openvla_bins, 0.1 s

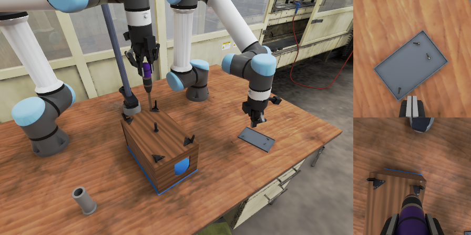R -114 -181 656, 2 76 64, 71 -46 53, 34. L 336 23 775, 17 73 66, 18 64 -75, 0. Camera 1394, -2 -77 -64

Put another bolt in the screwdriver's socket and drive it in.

128 128 128 128 128 128 71 128 128 128 128 128 128 8
